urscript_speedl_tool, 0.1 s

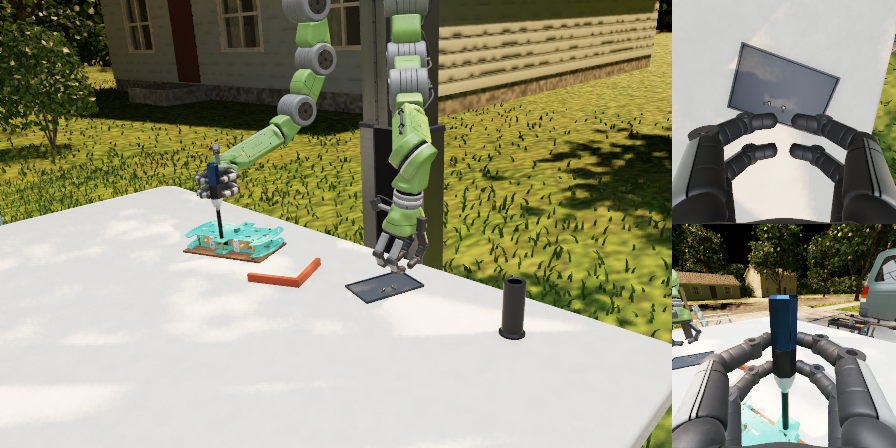R -324 367 1363, 10 -2 -99, -99 -1 -10, 21, tips 19 -18 145, 18 19 145, -18 18 145, -18 -18 144. L 110 493 1099, -11 99 11, 71 0 71, 13, tips 18 14 131, 18 -15 131, -18 -14 131, -18 14 131. Base. Camera 550, -2 33 94, 100 5 0

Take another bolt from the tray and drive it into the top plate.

speedl(in_tool([0.000, 0.000, 0.000, 0.00, 0.00, 0.00]), a=5) # right
rq_move(243) # right
set_thumb([0.000, 0.000, 0.000]) # right
set_index([0.000, 0.000, 0.000]) # right
set_middle([0.000, 0.000, 0.000]) # right
set_ring([0.000, 0.000, 0.000]) # right
speedl(in_tool([0.000, 0.000, 0.000, 0.00, 0.00, 0.00]), a=5) # left
rq_move(229) # left
set_thumb([0.000, 0.000, 0.000]) # left
set_index([0.000, 0.000, 0.000]) # left
set_middle([0.000, 0.000, 0.000]) # left
set_ring([0.000, 0.000, 0.000]) # left
set_base([0.000, 0.000, 0.00])
